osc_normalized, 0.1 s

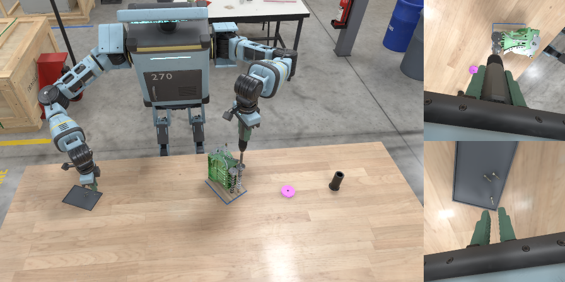R 484 -369 62, -1 0 -100, -100 -9 1, 15. L 543 258 386, 0 0 -100, -94 -35 0, 31. Base. Camera 1338 77 1191, -69 6 -72, 9 100 0

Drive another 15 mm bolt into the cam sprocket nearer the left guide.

[0.000, 0.000, 0.000, 0.000, 0.000, 0.000, 0.73, 0.000, 0.000, 0.000, 0.000, 0.000, 0.000, 1.00, 0.000, 0.000, 0.000]
